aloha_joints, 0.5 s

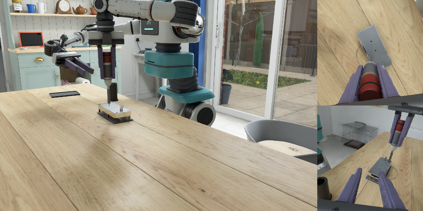R joints 82 23 -98 59 -20 80 80, 466 21 921, -47 81 -36, 86 51 0, 40. L joints 99 55 -89 106 -82 97 -50, 442 262 935, -1 -1 -100, -98 19 0, 31. Torso joints 299. Base. Camera 763 1348 1112, -43 -87 -26, -90 44 0
[1.733, 0.960, -1.552, 1.848, -1.435, 1.686, -0.867, 0.24, 1.436, 0.402, -1.708, 1.030, -0.352, 1.388, 1.398, 0.31, 0.299, 0.000, 0.000, 0.000]

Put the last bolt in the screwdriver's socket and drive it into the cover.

[1.715, 0.964, -1.559, 1.856, -1.453, 1.669, -0.866, 0.00, 1.443, 0.411, -1.705, 1.038, -0.350, 1.394, 1.405, 0.31, 0.299, 0.000, 0.000, 0.000]
